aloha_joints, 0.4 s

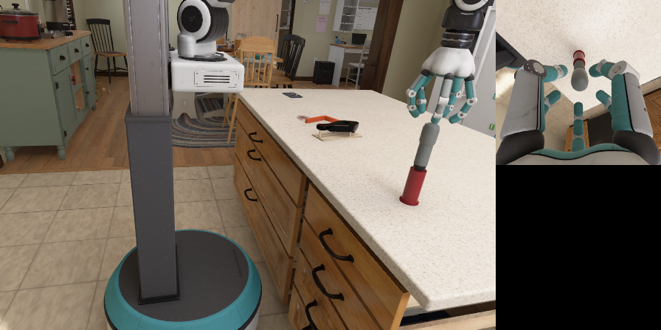R joints 38 41 77 0 63 52, 566 -391 999, 0 0 -100, 0 -100 0, 66, tips 0 -41 147, 39 -13 146, 24 33 147, -24 33 146, -39 -13 146. Torso joints 695. Base. Camera -55 -1029 1184, 24 88 -41, 97 -23 6
[0.660, 0.712, 1.337, 0.005, 1.093, 0.906, 0.42, 0.000, -0.041, 0.147, 0.039, -0.013, 0.146, 0.024, 0.033, 0.147, -0.024, 0.033, 0.146, -0.039, -0.013, 0.146, 0.695, 0.000, 0.000, 0.000]

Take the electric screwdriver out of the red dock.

[0.662, 0.727, 1.333, 0.005, 1.082, 0.904, 0.40, 0.000, -0.039, 0.147, 0.038, -0.013, 0.146, 0.023, 0.031, 0.147, -0.024, 0.033, 0.146, -0.037, -0.012, 0.146, 0.695, 0.000, 0.000, 0.000]
